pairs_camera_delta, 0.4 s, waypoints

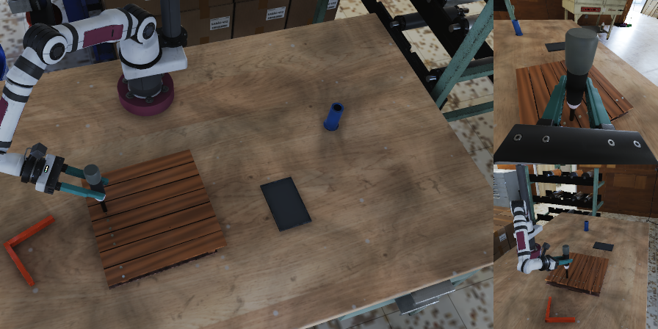R -346 57 1160, 91 30 30, -10 84 -53, 29. Camera 1210, 8 -52 -85

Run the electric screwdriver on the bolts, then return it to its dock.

position x=+1 y=-2 z=-2 rotation rx=+0.3 ry=-1.6 rz=-2.3 grip=-29
